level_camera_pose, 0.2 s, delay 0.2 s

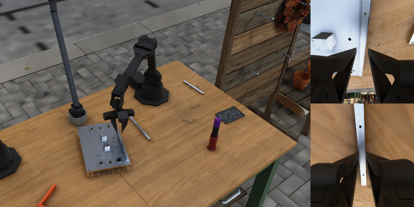R -763 1413 969, 0 100 1, 14 -1 99, 11. L -88 1341 1437, 7 97 -23, 95 0 30, 23. Camera 2194, 4 63 78, 100 -7 0
R309853492500600501514499599011 L478835609507597477595500530023

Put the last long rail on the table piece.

R319844495500600499532501595001 L486835619502599490593502536023
